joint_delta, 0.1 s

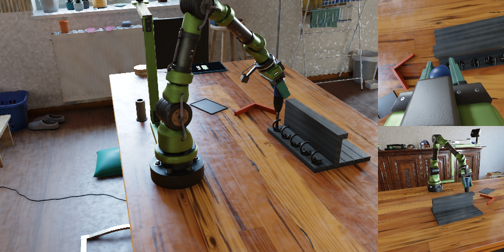R joints -15 13 15 115 -44 32 44, 428 178 920, 52 4 -85, 9 -100 1, 40. Camera -171 -1057 1447, 18 88 -44, 97 -22 -4

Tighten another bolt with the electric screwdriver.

R498503497503495494509460
